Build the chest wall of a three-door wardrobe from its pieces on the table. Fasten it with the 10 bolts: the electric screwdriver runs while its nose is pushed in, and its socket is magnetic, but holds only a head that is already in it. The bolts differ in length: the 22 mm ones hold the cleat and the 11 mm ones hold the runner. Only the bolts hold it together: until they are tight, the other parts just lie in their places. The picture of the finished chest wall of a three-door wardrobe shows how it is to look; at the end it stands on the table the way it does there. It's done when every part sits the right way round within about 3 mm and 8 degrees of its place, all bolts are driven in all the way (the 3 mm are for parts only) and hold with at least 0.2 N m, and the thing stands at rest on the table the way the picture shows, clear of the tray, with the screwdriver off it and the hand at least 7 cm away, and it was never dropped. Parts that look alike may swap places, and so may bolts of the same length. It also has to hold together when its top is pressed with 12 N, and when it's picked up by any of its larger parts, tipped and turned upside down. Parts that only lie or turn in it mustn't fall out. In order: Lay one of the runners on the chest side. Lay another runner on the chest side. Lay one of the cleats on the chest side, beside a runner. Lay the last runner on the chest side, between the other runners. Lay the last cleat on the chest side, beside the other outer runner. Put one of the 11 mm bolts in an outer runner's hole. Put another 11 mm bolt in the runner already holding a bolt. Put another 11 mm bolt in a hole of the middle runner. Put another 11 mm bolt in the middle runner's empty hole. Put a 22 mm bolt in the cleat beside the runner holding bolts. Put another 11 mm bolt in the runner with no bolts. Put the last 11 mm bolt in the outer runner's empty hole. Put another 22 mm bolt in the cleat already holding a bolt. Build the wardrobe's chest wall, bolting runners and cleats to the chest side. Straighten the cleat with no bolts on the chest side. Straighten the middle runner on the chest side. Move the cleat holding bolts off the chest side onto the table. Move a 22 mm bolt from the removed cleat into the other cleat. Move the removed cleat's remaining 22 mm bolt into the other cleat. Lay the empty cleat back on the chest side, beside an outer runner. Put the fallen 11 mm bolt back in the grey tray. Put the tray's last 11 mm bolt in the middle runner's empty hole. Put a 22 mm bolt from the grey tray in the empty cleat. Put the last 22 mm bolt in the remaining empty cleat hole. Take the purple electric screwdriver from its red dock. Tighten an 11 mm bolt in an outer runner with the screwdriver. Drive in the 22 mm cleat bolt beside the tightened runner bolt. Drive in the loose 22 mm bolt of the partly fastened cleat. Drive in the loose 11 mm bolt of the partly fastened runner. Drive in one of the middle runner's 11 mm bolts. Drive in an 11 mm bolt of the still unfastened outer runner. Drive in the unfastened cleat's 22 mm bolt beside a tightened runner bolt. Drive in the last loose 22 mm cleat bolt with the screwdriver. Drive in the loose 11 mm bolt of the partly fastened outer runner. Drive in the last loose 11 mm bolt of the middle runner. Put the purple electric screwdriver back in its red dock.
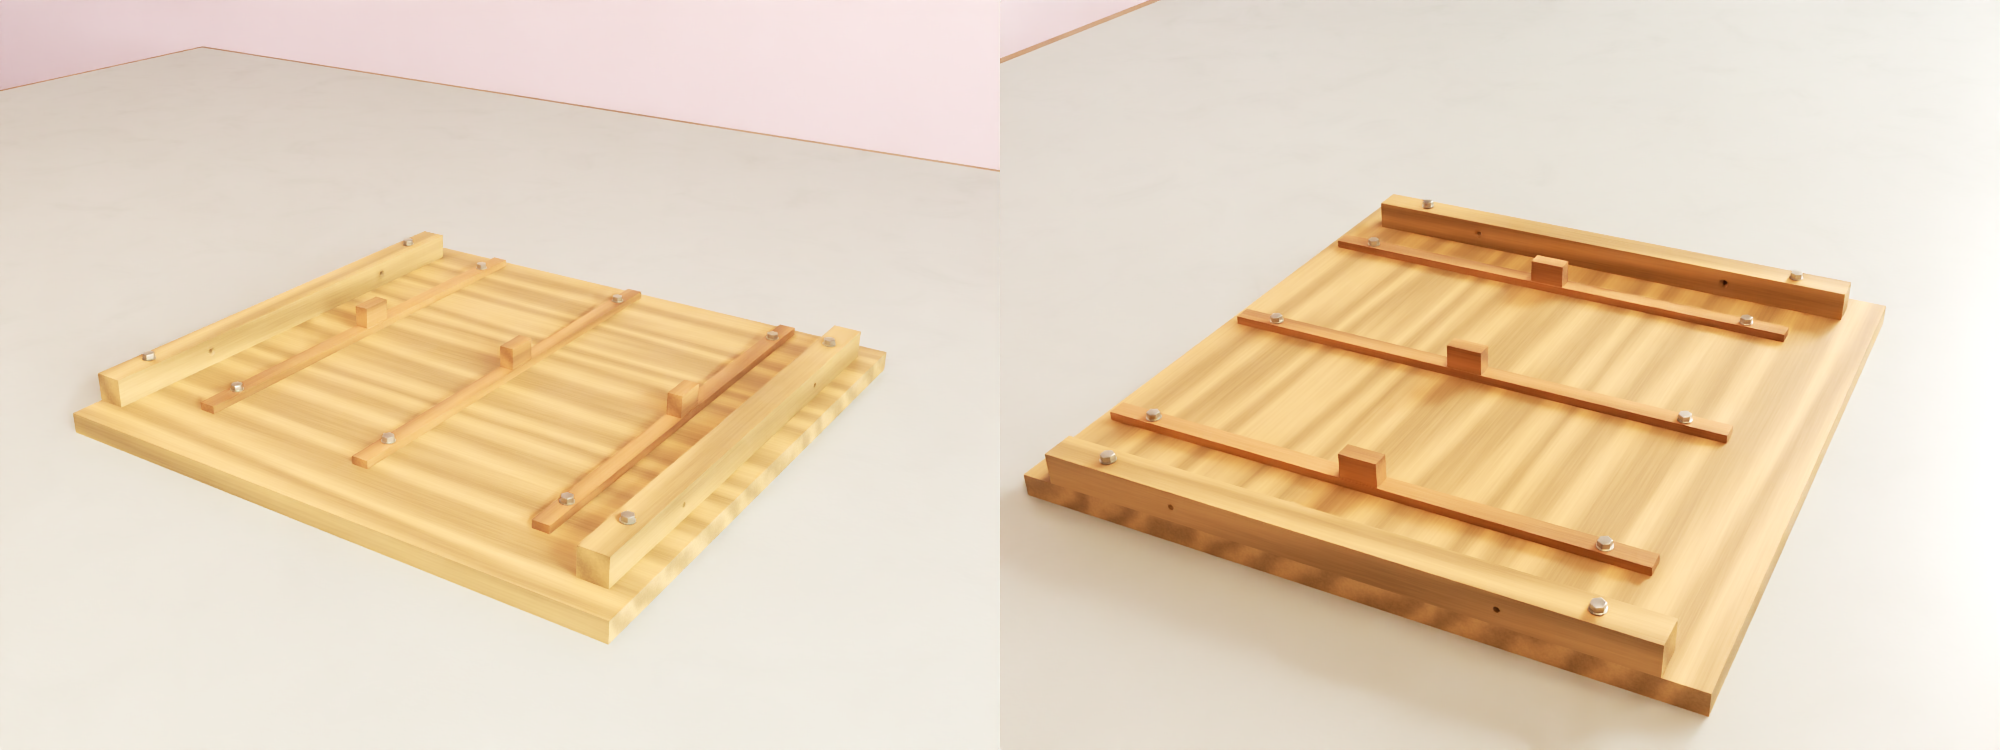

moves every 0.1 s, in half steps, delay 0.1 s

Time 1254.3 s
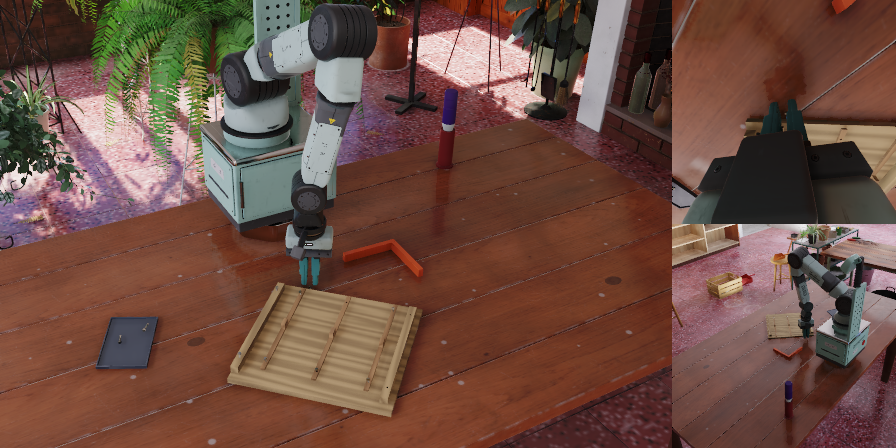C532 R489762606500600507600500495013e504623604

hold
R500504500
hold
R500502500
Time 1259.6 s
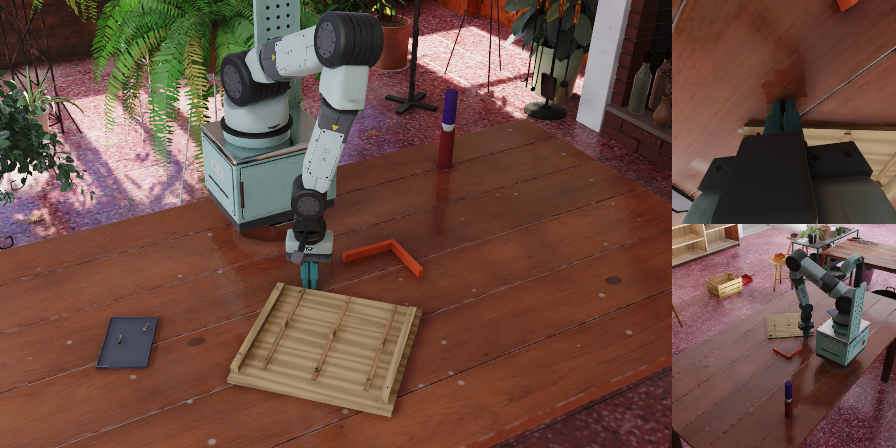C532 R489765606500600507600500495006e507626604

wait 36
R500496500
R500486498
R498474496500502502500
R489466487502508506500
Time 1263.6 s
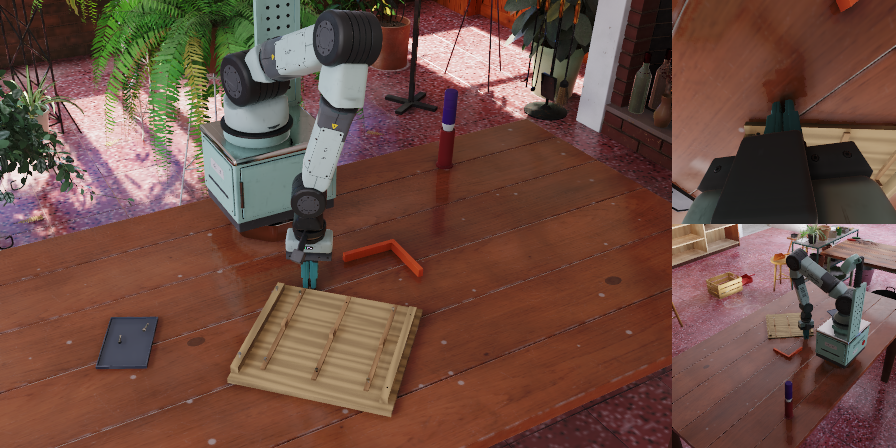C532 R489764605500600507600500495006e505625604

R476460474503514510500
R463464456501522516500e340464453
R452470445501530520500
R450480447506532522500
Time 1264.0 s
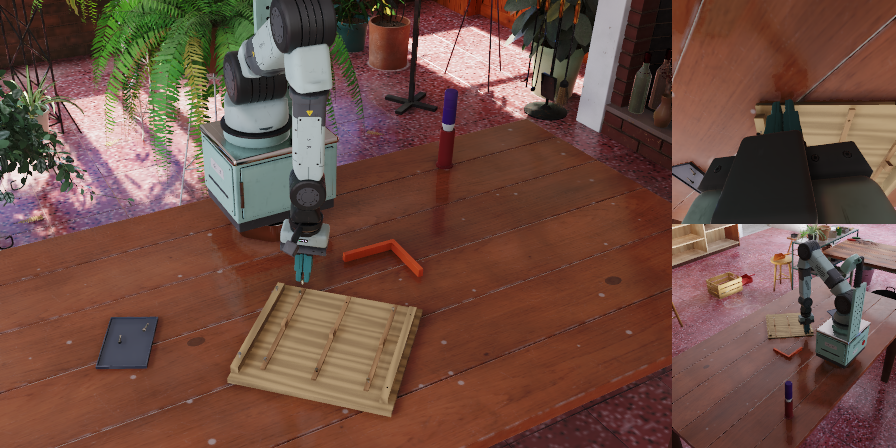C532 R484756600494600507599507485006e482616598

R448486444508532522500
R446492442507532520500
R442494438507534518500
R434496440507536516500
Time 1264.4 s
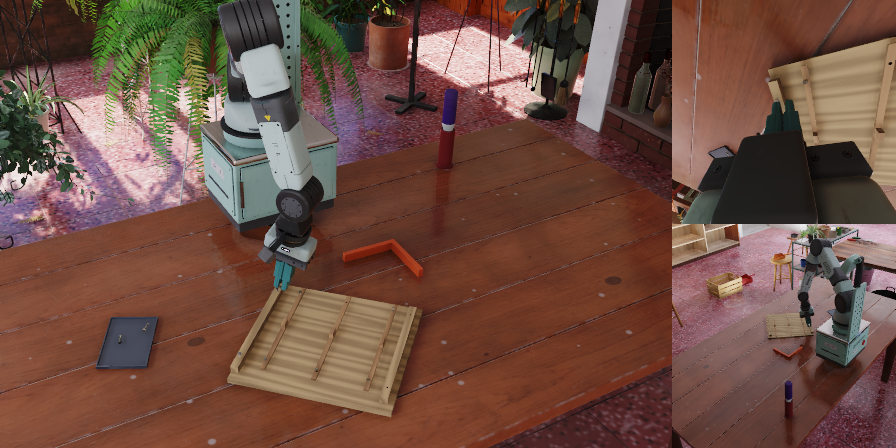C532 R473753588482597515590523464006e462618593

R424496443507536512500
R416498444504538506500
R418500444500538502500
R416500444496538498500
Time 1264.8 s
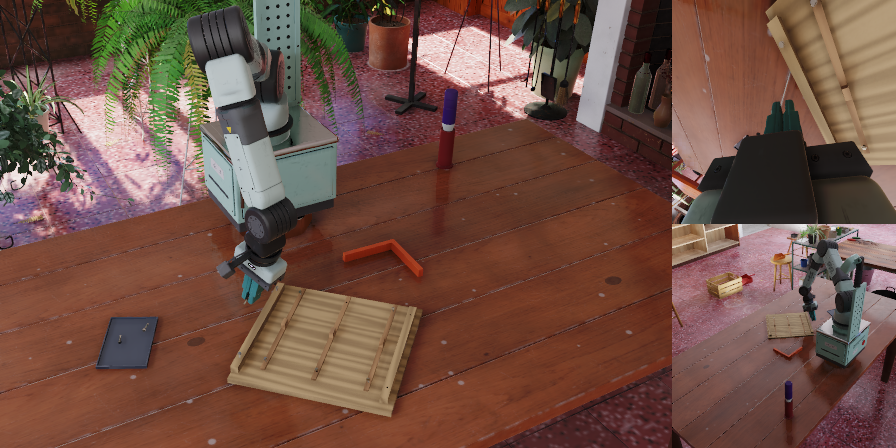C532 R458752576479595525575532442006e449623590

R412500446494538494500
R410504452489536491500
R411508458485534491500
R409508458483532491500
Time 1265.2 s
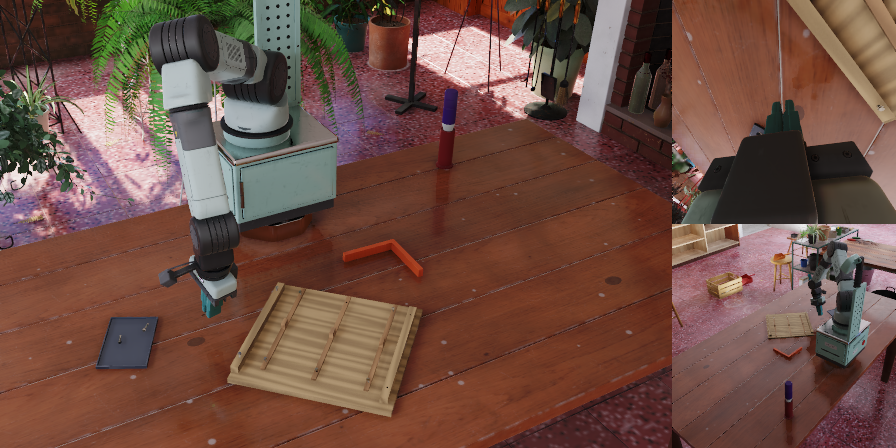C532 R440752565490596525558527423006e433626591

R407510458481532491500
R407512460479534491500
R405514463479534493500
R414524468481530493500
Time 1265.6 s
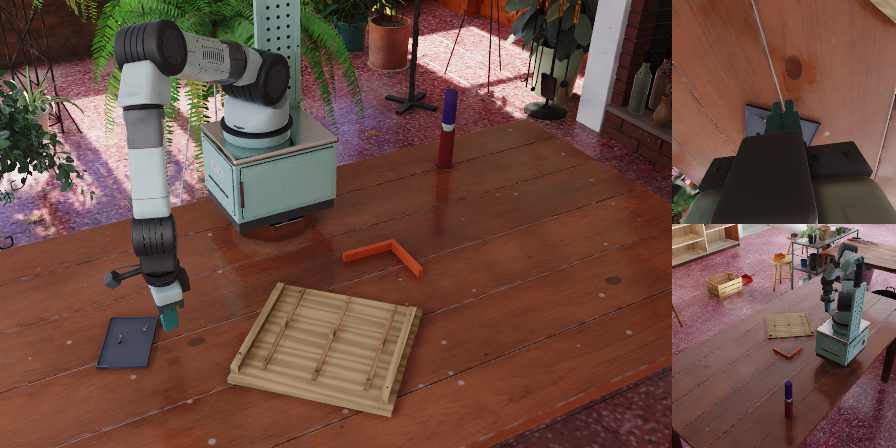C532 R420754556501599514539512409006e417630596

R428532473484524495500
R455534483490516499500
R481530493
R496520498498502500500
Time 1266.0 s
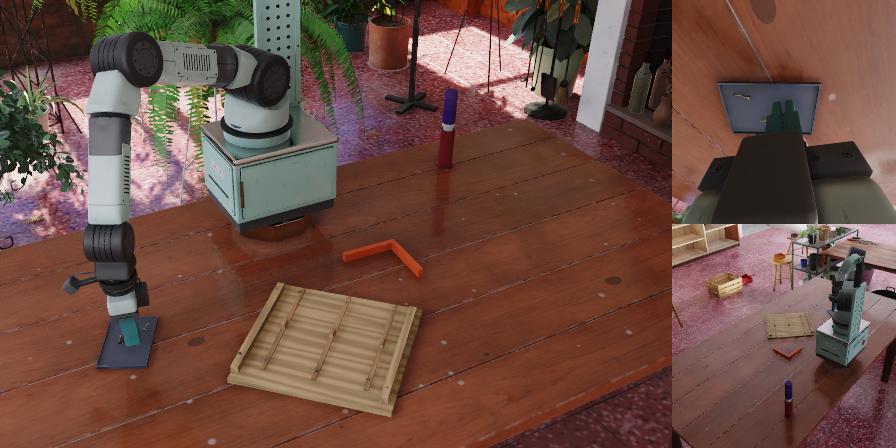C532 R405760551506600502522501402006e406637599

hold
hold
hold
hold
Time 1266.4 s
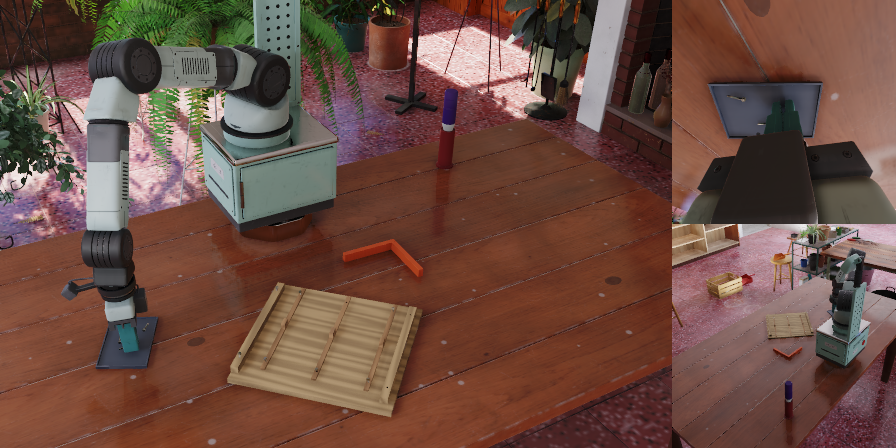C532 R405762550506600502521500402006e406639599

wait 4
R500502500
hold
R500504500
hold
R500502500
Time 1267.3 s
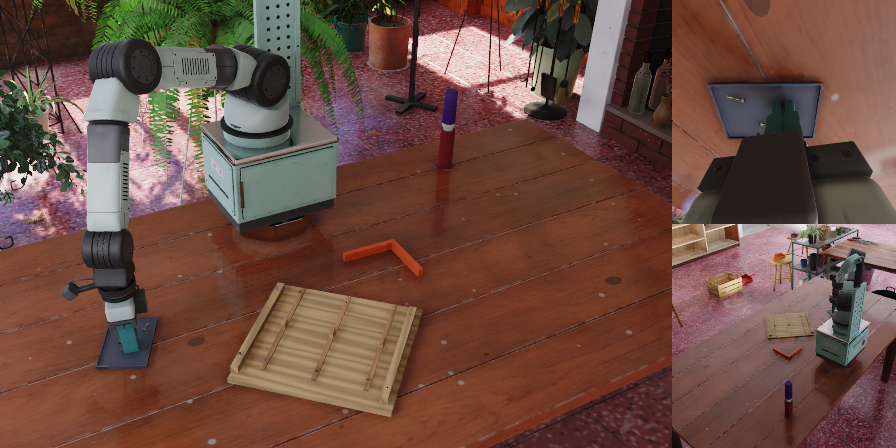C532 R405763550506600502521500402006e406639599

R500502500
hold
R500502500
R500502500
R500504500
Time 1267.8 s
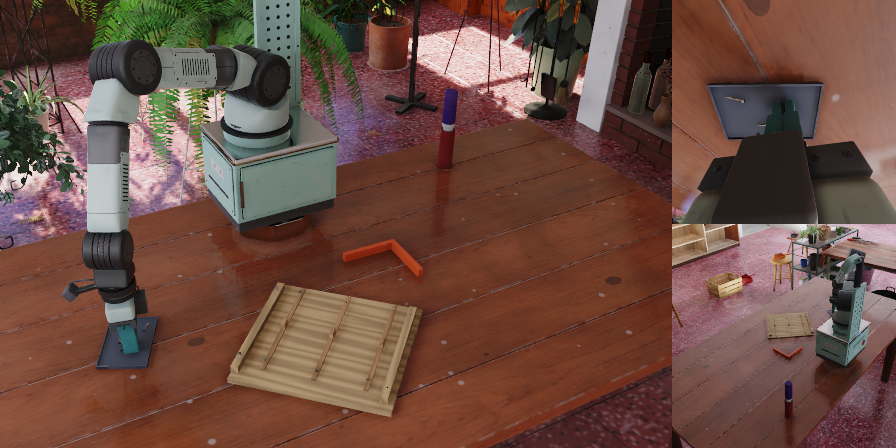C532 R405763550506600501521500402006e406640598

hold
R500502500
R500502500
hold
R500504500
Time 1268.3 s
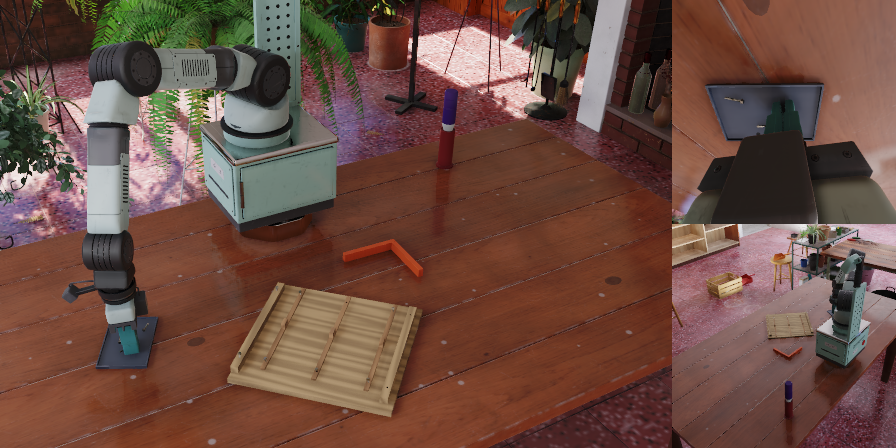C532 R405764550506600501521500402006e406640598

hold
R500502502
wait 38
R502502500
hold
hold
R500502500
hold
hold
hold
hold
hold
hold
hold
hold
hold
R500500502500500500514
R500500502500500500505
hold
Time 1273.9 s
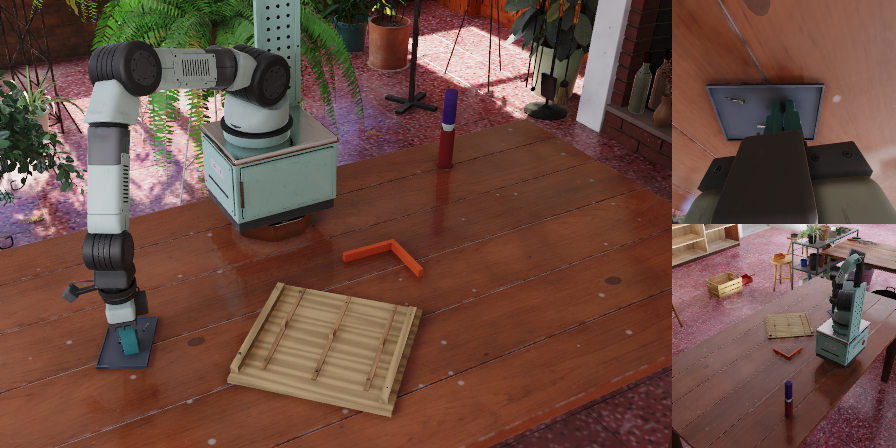C532 R405764551506600502521500402014e406640598

hold
hold
hold
R500498500
R500488500
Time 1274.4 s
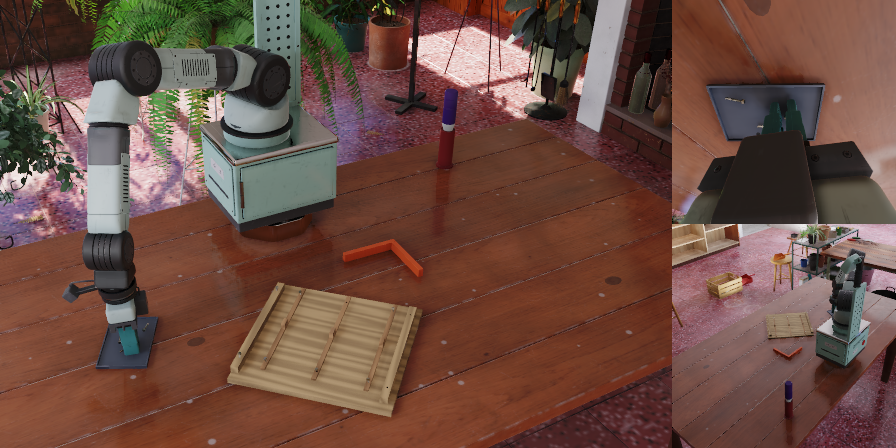C532 R405764551506600501521500402011e406640598

R500480500502504500500
R498484498504514500500
R498494498508524497500
R498498498510532495500
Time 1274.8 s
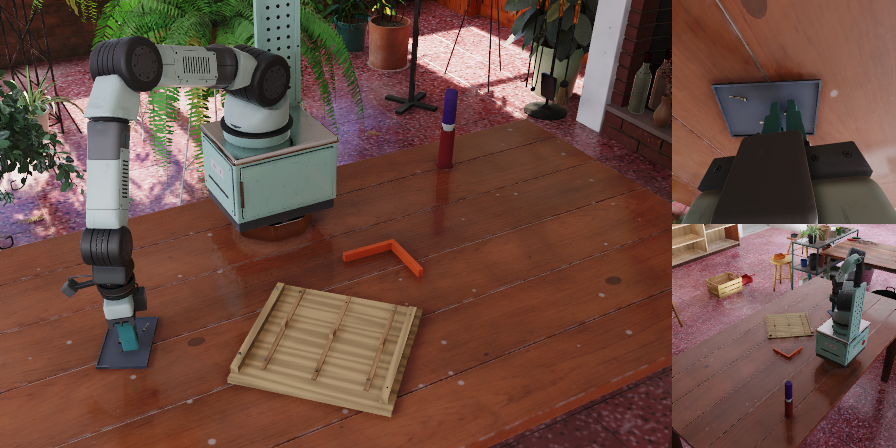C532 R405761551506600503515502401011e406638599

R498496498510536495500
R498496498508536495500
R498496500508538493500
R496496500508538493500
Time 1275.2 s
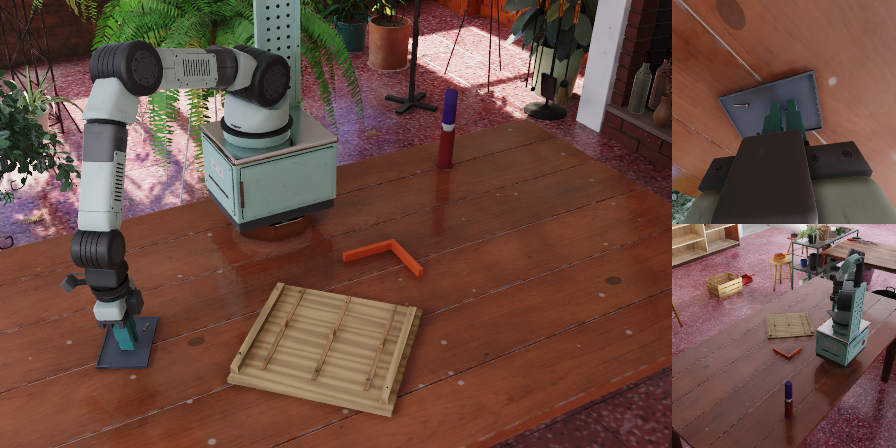C532 R404760550511599507489508401011e406640598

R496496500508536493500
R496498500505538492500
R498498500503538492500
R498496500503538492500
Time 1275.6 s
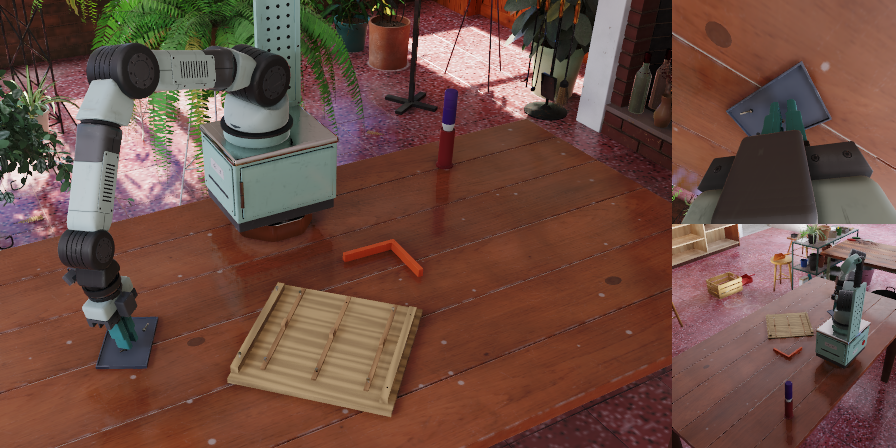C532 R403760550519598507463514408011e405641599

R498496498503538492500
R498496498501536492500
R498496498502538494500
R496496500500538494500
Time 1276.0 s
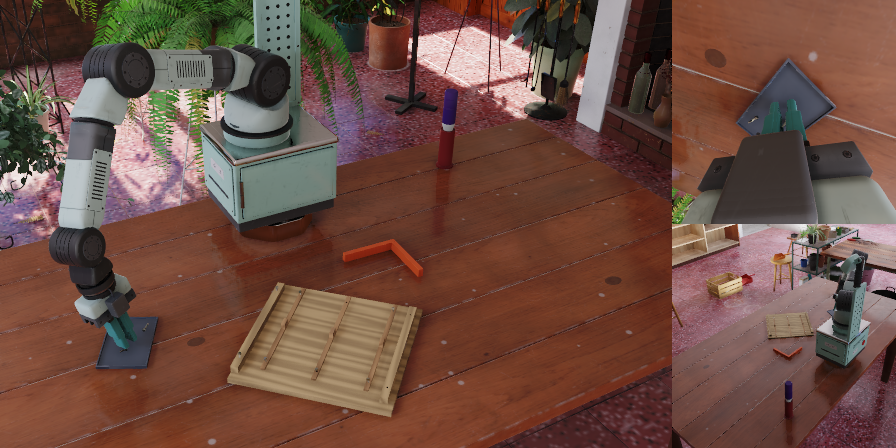C532 R403759550526597503441518422011e402641600

R496498500498538494500
R496496502498538494500
R498496500498538494500
R498496500498538494500
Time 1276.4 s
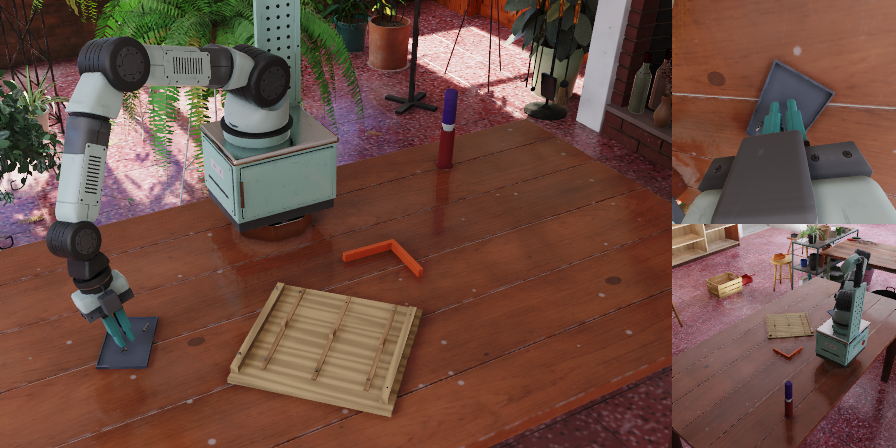C532 R402758550529595494422520441011e400640603

R496496500496538496500
R496496500496538496500
R498498500494538496500
R498498500494538498500
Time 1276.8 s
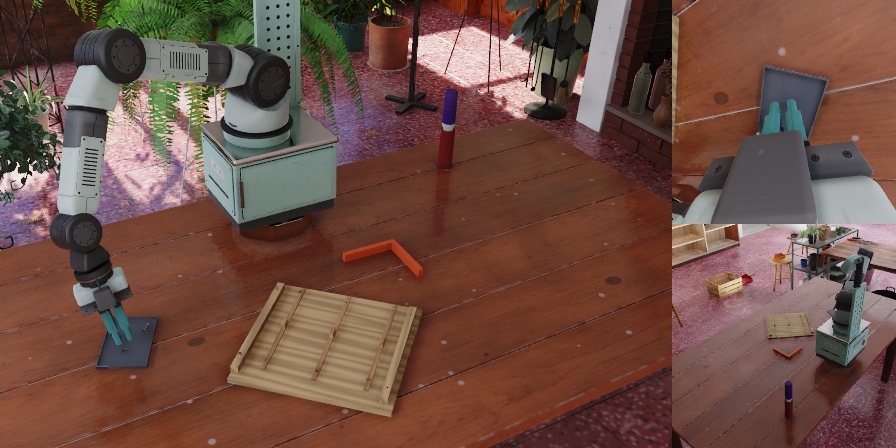C532 R402758550529594483409522464011e397637607

R498496500494538500500
R498494500496538500500
R498496500496538500500
R498496498494538502500
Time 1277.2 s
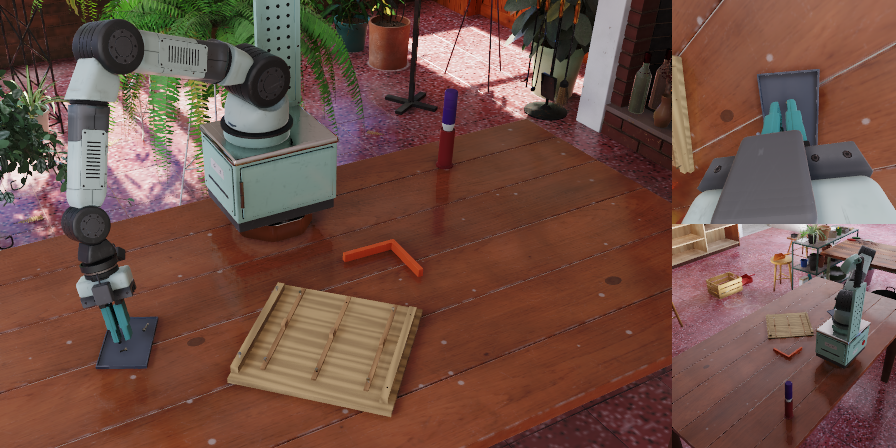C532 R401757550523593472403521490011e396634610

R498496498494538502500
R498496500494538502500
R496498500496538504500
R496496500496538504500
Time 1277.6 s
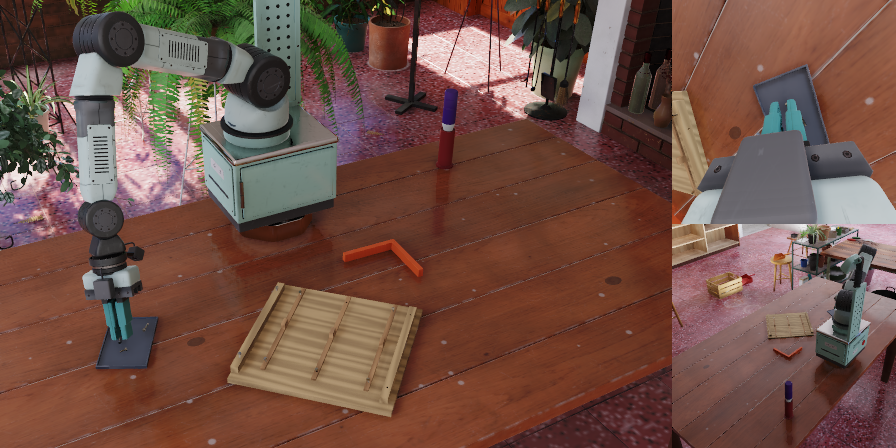C532 R401756550512592463403519516011e396631611

R498496498496538506500
R500496500496538506500
R500498500498538506500
R496496498498538506500
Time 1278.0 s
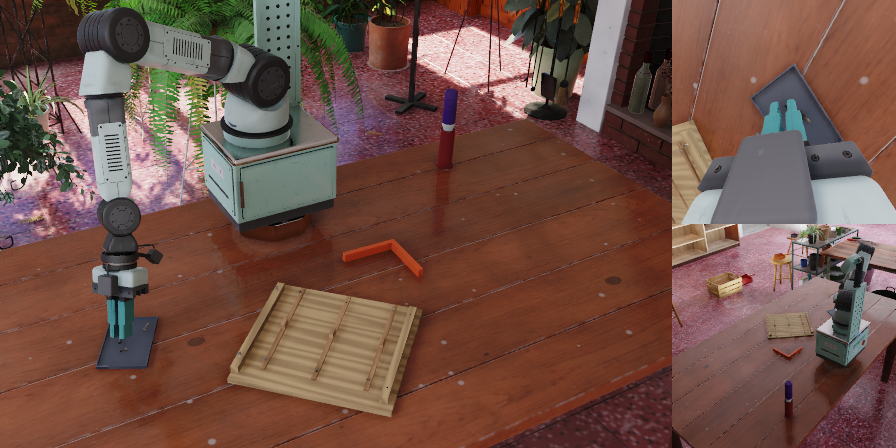C532 R400755550498591459410516541011e399629610

R498496498499536508500
R496498500501538508500
R498500500501538508504
R496498500503538508500
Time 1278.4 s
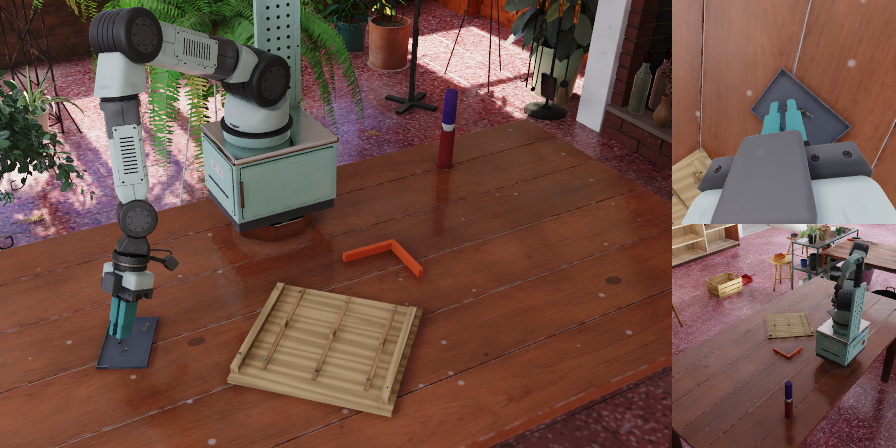C532 R400755550482591462424512564011e406627605

R498496500503538508500
R498496500503538510497
R498498500505538510500e562500466
R498498500505538508500
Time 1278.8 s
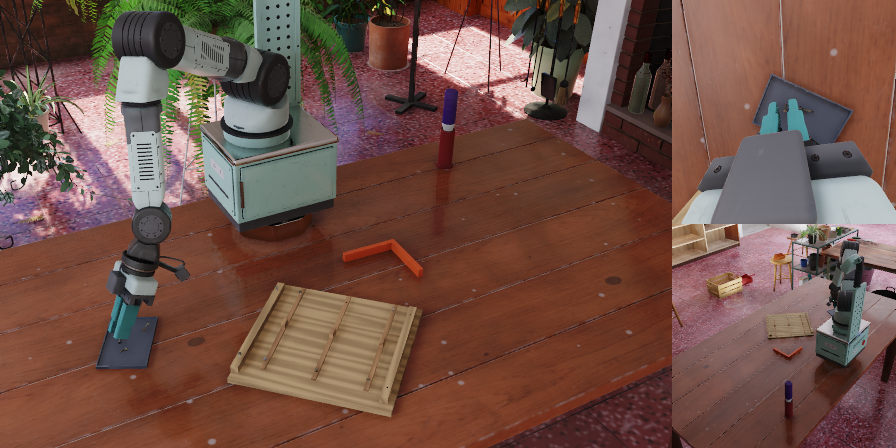C532 R399754550467590470444507583015e418625598

R496498500505534508500
R498498498505532508500
R498498498504528506500
R498498500504520504500
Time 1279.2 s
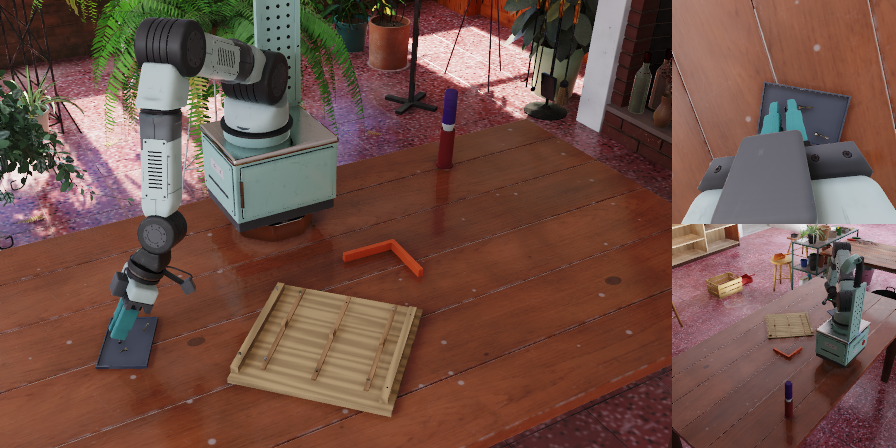C532 R399754549457588482466502594012e429627592

R500500500504512502500
hold
hold
hold
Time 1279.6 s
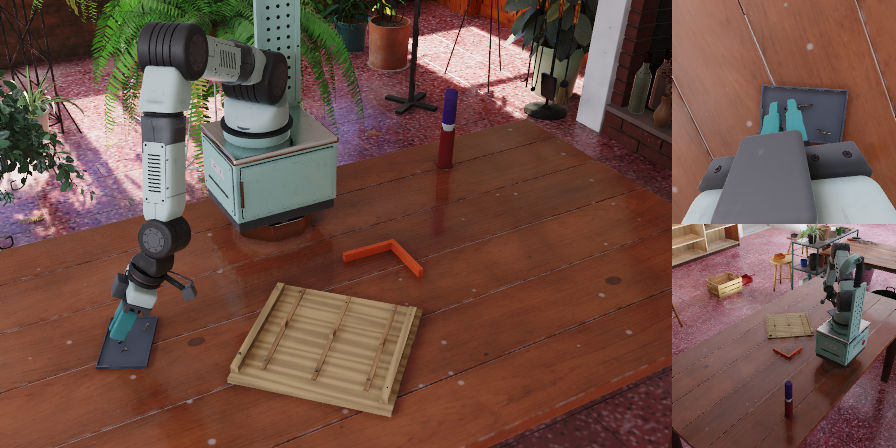C532 R399754549455588487473500596012e430628591

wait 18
R500500500498500504500
R500502500497498508500
R502508500495496516500
R502512502494496525500
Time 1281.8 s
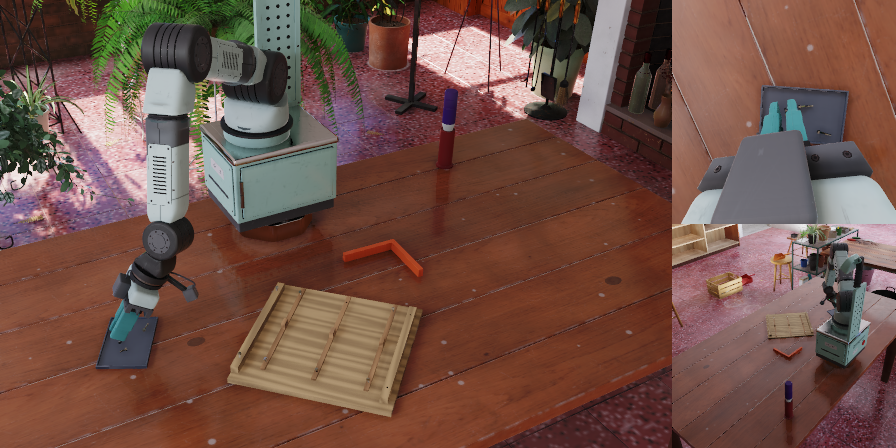C532 R398754549451586486472500596012e432628590

R506514502490496533500
R508516501489494537500
R506516500488494535500
R502514500488494533500
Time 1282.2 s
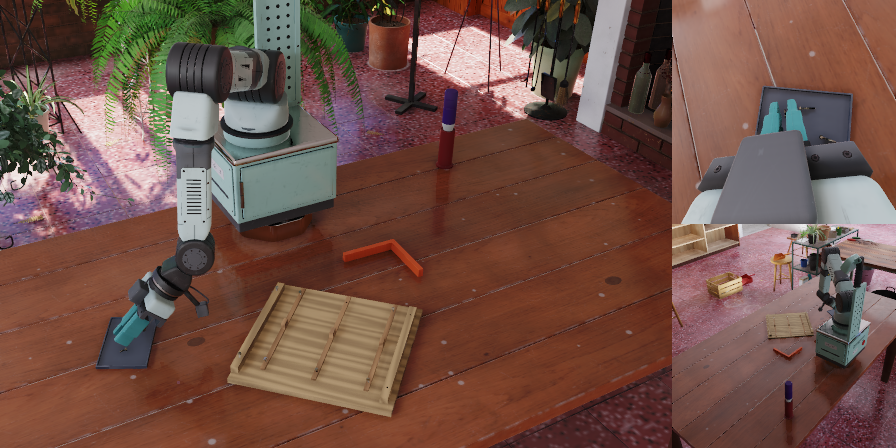C532 R400757550434572478469500595012e442635585

R500514498490496525500
R498514498493498517500
R496514498
R498514500
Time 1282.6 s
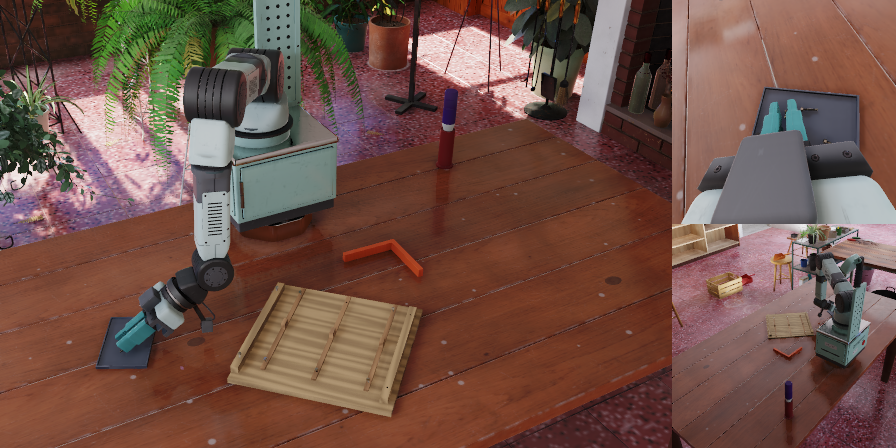C532 R400760549424559472466501594012e449644580

hold
hold
hold
R498500500500500500488
hold
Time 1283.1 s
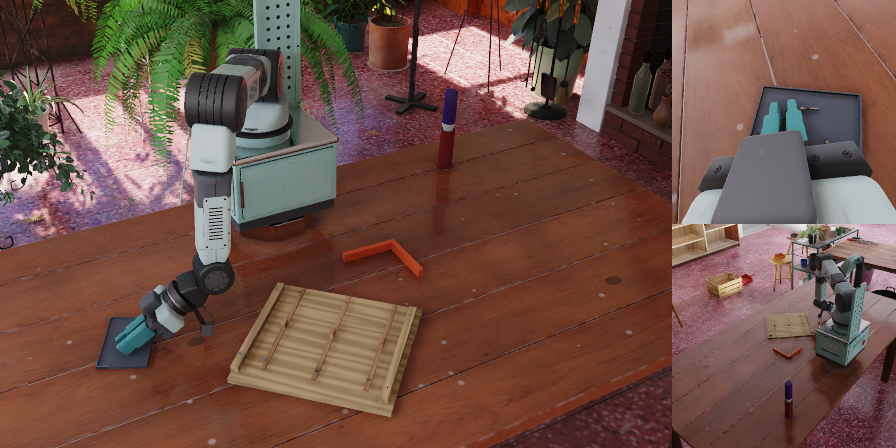C532 R400761549424559472466501594012e449647580

hold
hold
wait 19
R500494502
R500484502
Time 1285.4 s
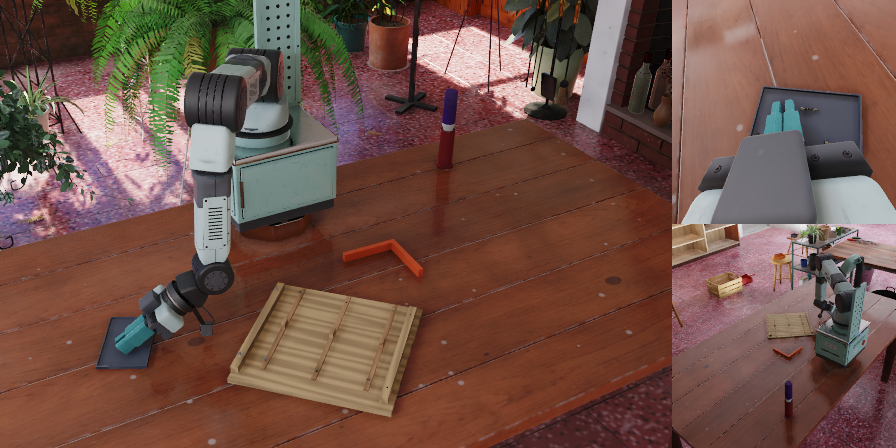C532 R399761549424559472466501594006e449647580

R510472503502494498500
R526464506503484492500
R541464513507474485500
R549474519509470483500
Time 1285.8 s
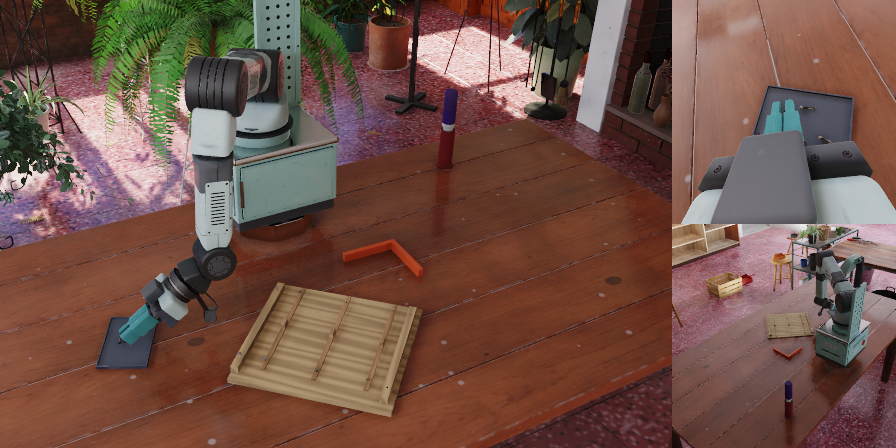C532 R403755550429562468459501591006e449640582

R553484518509468483500
R557488518511466483500
R557490516511466485500
R557492516513466485500
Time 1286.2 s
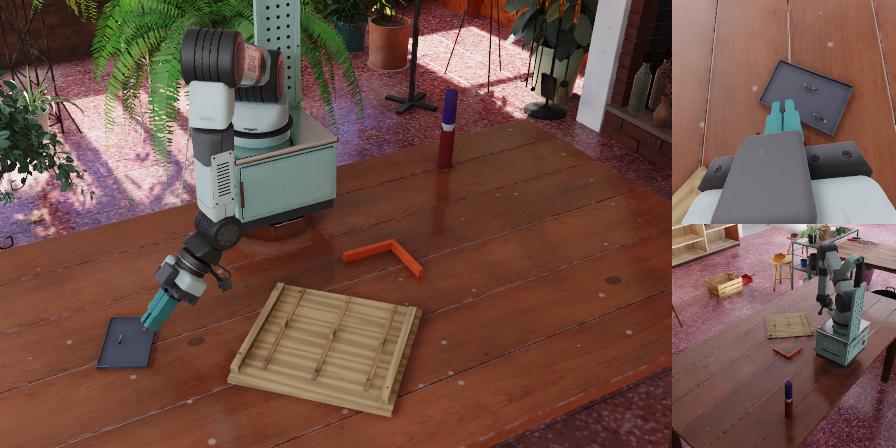C532 R414752554445572458439500579006e448629586

R559494516513466485500
R561492516515466485500
R559492516515466487500
R559494516515466489500e489472519
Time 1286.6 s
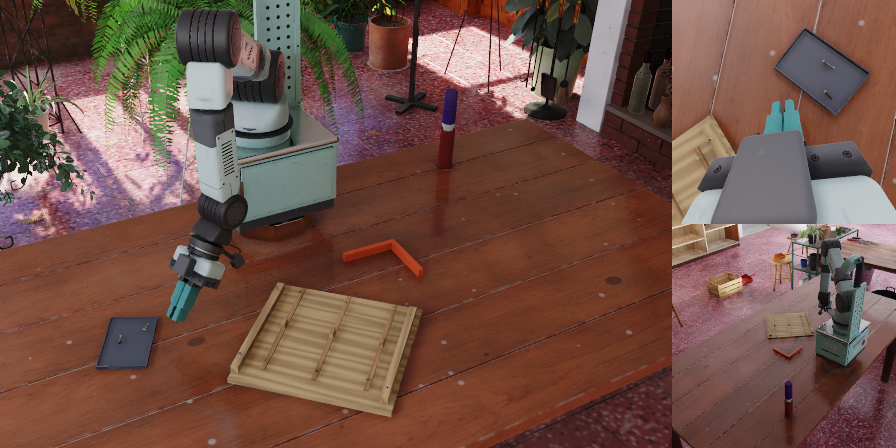C532 R427750558464581454421500562006e446622591

R559496518517466489500
R557498518517466491500
R559498516517466491500
R559498514518466493500
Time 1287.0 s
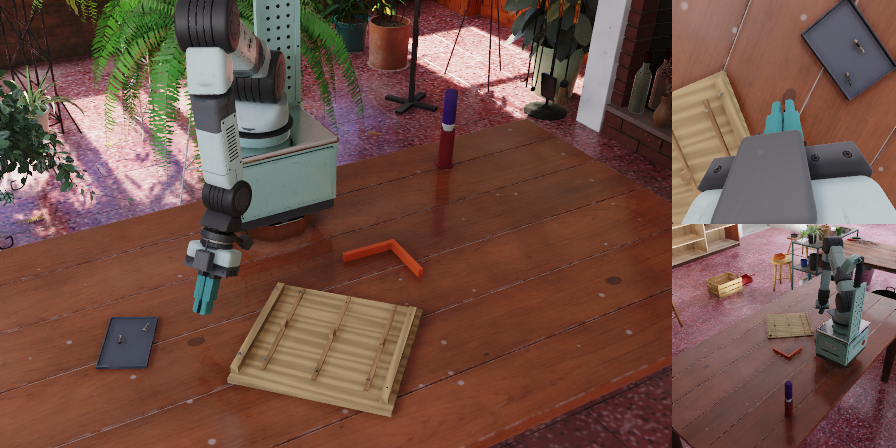C532 R439749561481588457409500541006e445617594

R559498516520466493500
R557500516520466495500
R557500516520466497500
R557500516520466497500
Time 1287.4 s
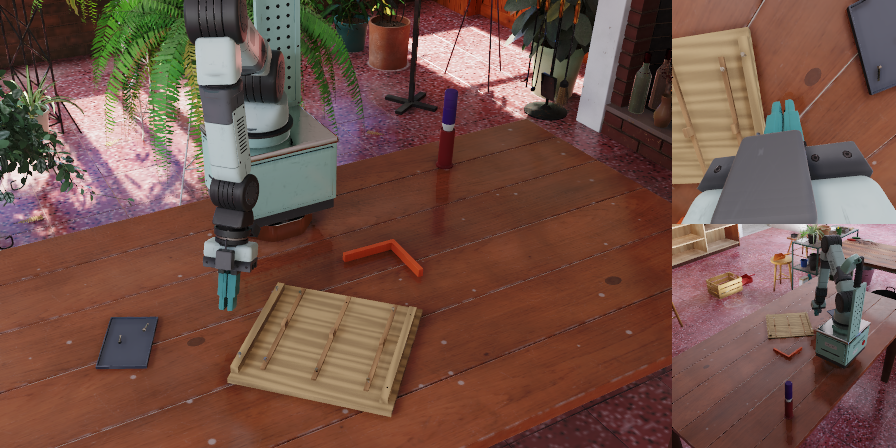C532 R451749565494594467401500517006e449613596

R555498518520466499500
R558498520520466499500
R559500518520468501500
R557502518520466503500
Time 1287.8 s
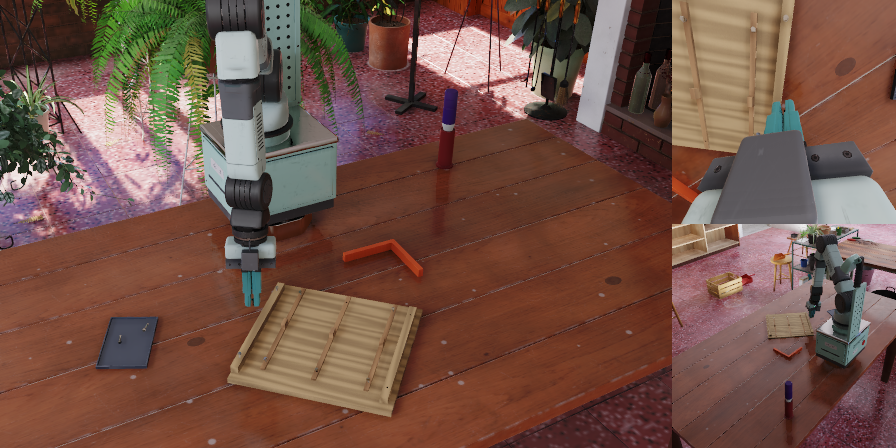C532 R463749569502598480400500492006e457611597

R555502516518466505500
R555502516518466505500
R557502516518466505500
R557502518519466507500
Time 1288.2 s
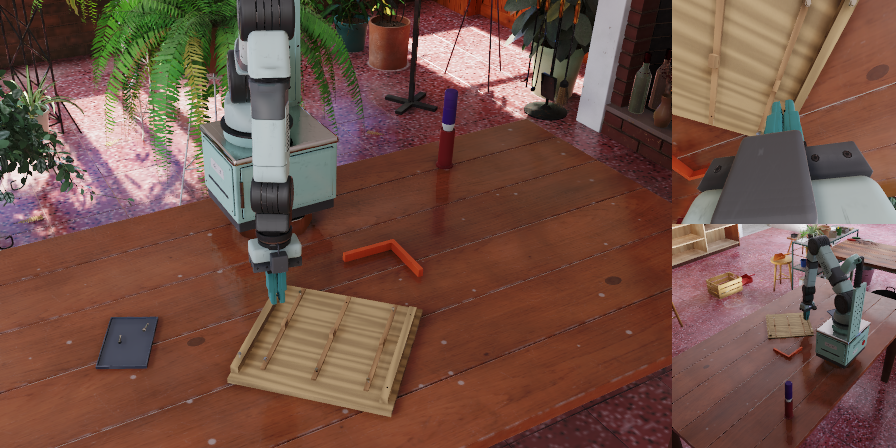C532 R475749572502600495405500468006e470612598

R557502518519468509500
R557504516517468509500
R559506516517466511500
R557510518517466511500
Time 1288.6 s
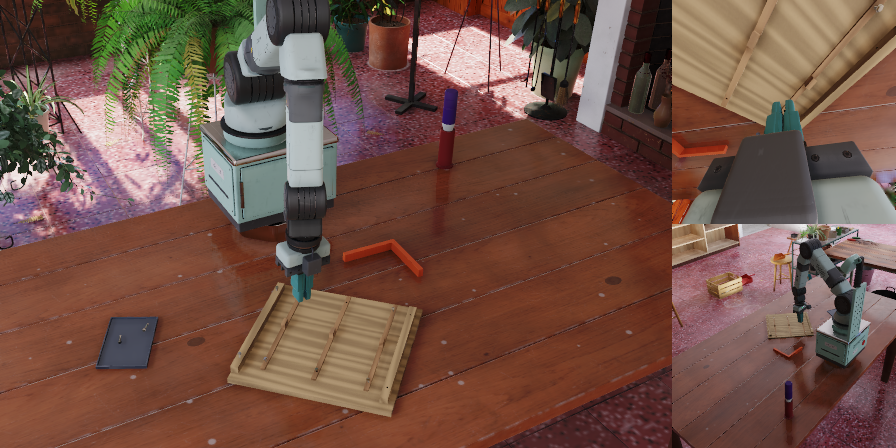C532 R487750576495600507416500446006e484614600

R558510520515466511500
R559508518515466513500
R559506516513466515500
R557508514513466515500
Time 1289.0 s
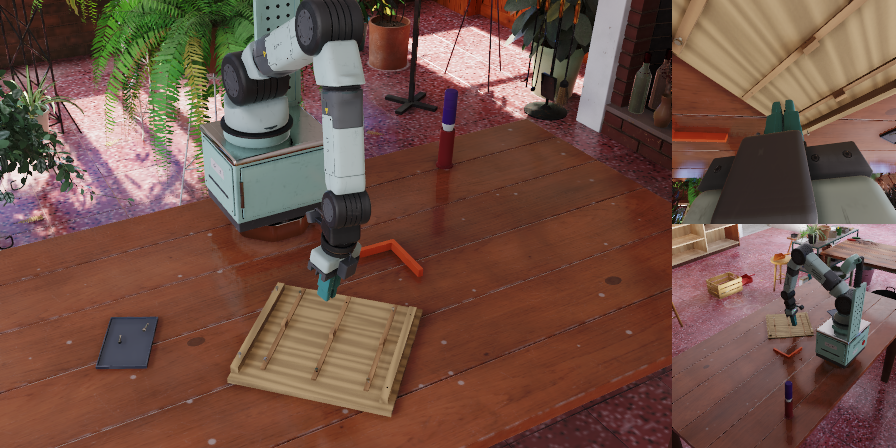C532 R499751579483597516431500427006e498620603

R555514516511468513500
R551520516509470513500
R541522513507478510500
R525524508504486506500
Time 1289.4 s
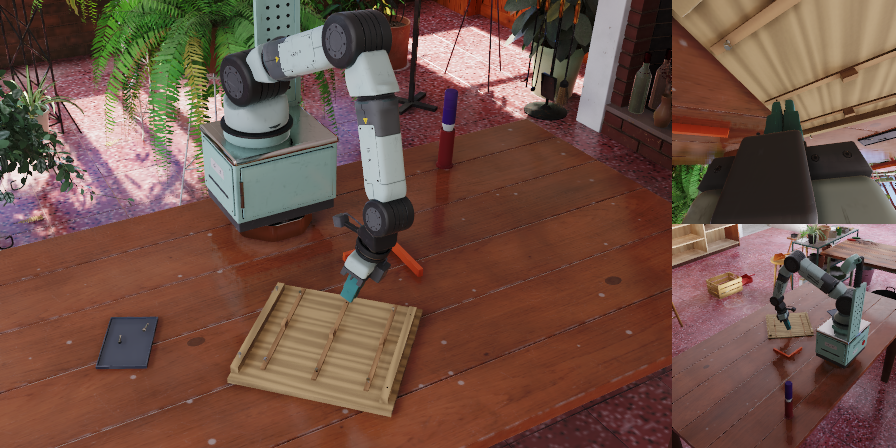C532 R511755583469594517450500414006e510627607

R510518503502494504500
R504510502
R502502500
hold
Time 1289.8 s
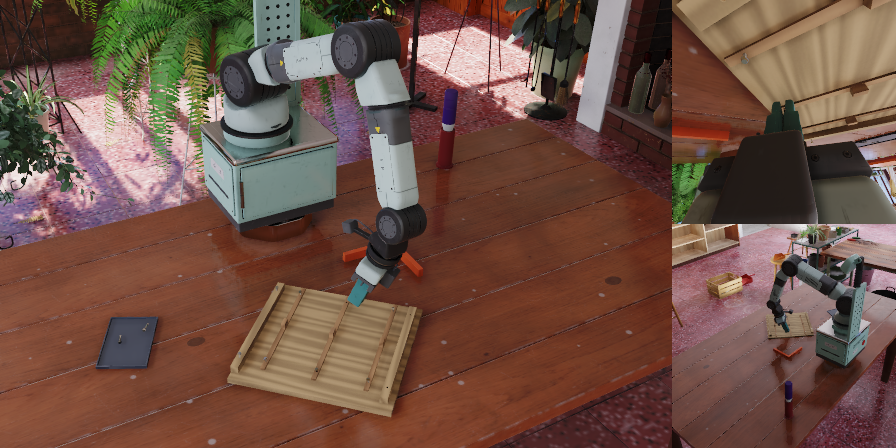C532 R513758583466593518453500412006e515632607

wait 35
R498500500
R492502505
R489506509
R487510509
R488510507
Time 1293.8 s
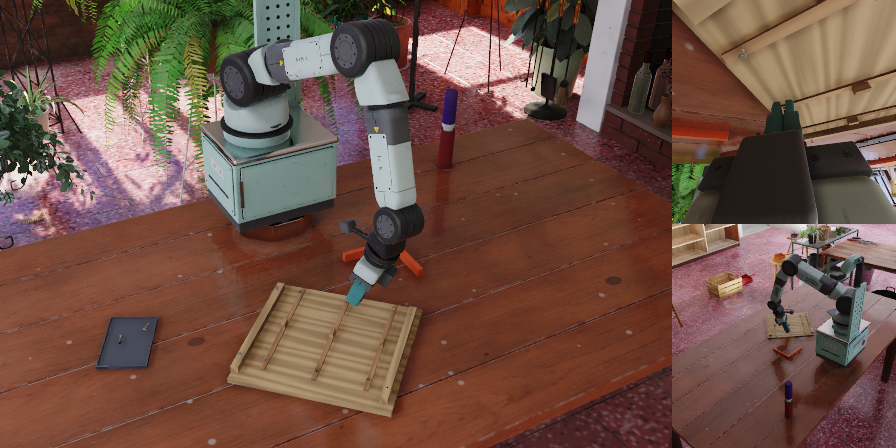C532 R512758584467593517453500412006e514631607

hold
hold
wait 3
R500502500
hold
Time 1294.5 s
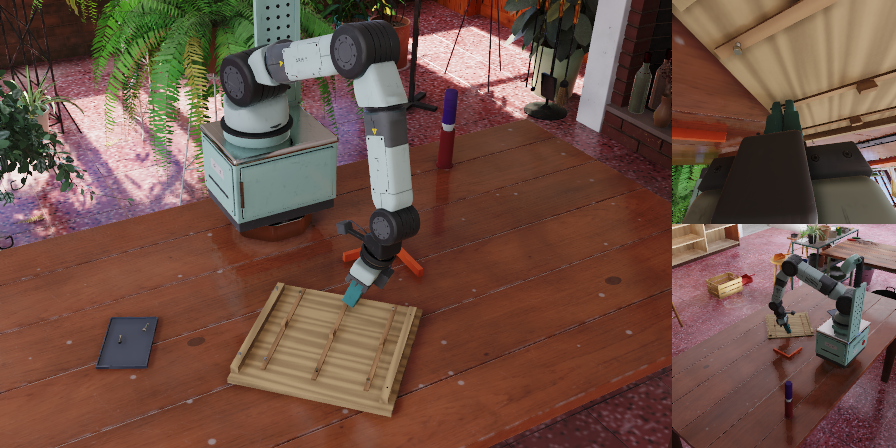C532 R510759585466593518453500412006e514632607

hold
hold
R502500500500498500500
R504500500500498502500
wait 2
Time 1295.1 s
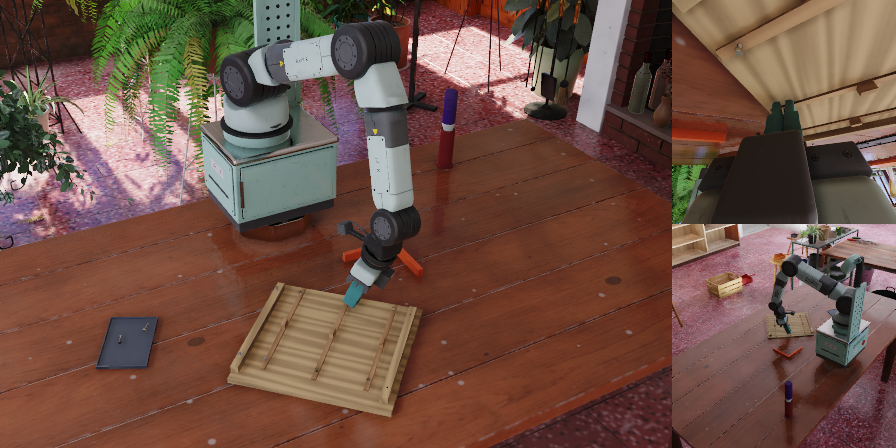C532 R511760585466592517454500411006e515632607

hold
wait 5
R500500500500504498500
R498500500498508496500
hold
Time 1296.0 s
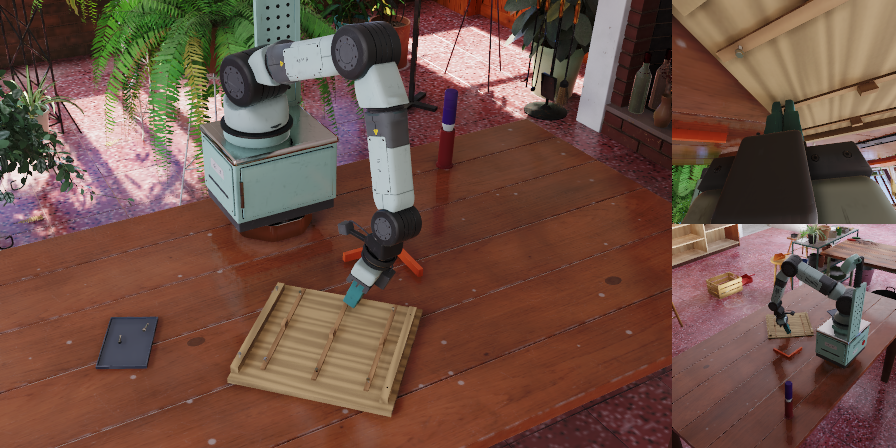C532 R511760585467593518452500412006e515632607

hold
hold
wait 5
R502500500502498500500
R502500500502496502500
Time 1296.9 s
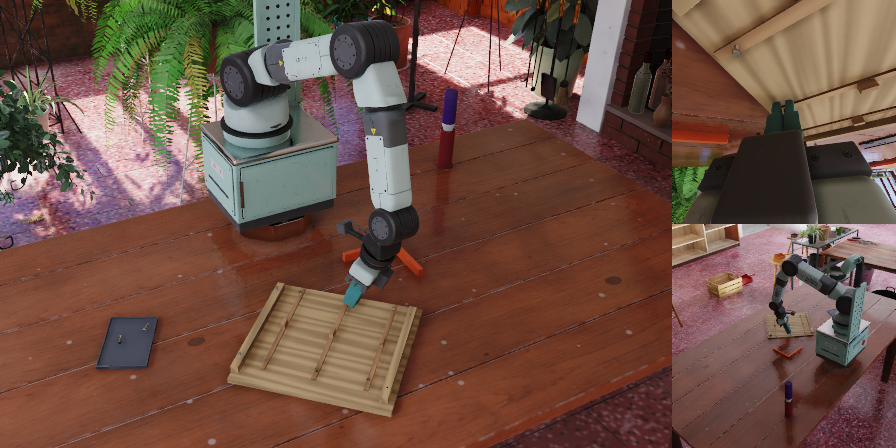C532 R511760585468593518451499413006e514632607

hold
R500500500500498502500
hold
hold
